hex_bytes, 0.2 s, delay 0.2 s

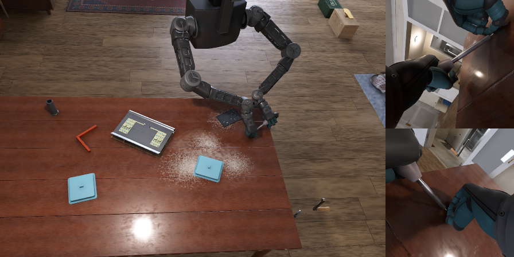R 468 1424 1026, 1 100 0, 43 -1 -90, 0, tips 17 41 106, 20 50 107, 7 45 63, -10 43 55. L 620 1397 1076, 55 73 -40, -6 51 86, 0, tips 36 -63 103, 20 -35 71, 6 -34 71, -9 -30 65. Base. Camera 1419, 6 80 59, 100 -8 0

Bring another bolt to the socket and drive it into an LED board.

800800800800800800FFF80080080080080080080080080080080080080C7F47FA800800800FFF800800800800800800800800800800800800800800800
